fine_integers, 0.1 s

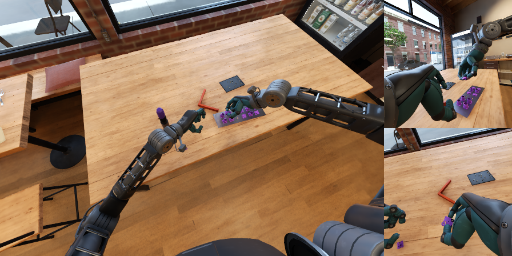R 479 -254 161, -22 62 -75, 88 -21 -43, 9, tips 18 30 106, 18 63 108, 7 44 67, -10 42 60. L 468 -136 160, 2 -70 -72, -75 46 -47, 18, tips 17 -24 107, 17 -70 107, 7 -44 74, -10 -40 66. Base. Head -15 66. Camera 218 -15 703, 40 -10 -91, -25 -97 0
47925,-25392,16071,-20061,-13788,-2370,886,1766,2991,10638,1772,6310,10759,656,4444,6720,-997,4176,5963,46813,-13645,15958,11068,-24272,10026,1785,1686,-2383,10683,1708,-6952,10724,664,-4384,7403,-979,-4015,6589,0,0,0,-2561,11485

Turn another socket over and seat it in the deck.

47966,-25933,15598,-20951,-15064,-1980,675,1811,3017,10548,1806,6070,10673,658,4445,6710,-993,4147,6035,46662,-12921,15611,11327,-25508,8169,1737,1683,-2389,10683,1706,-6955,10719,665,-4364,7359,-982,-4032,6556,26,3,-2,-2545,11485
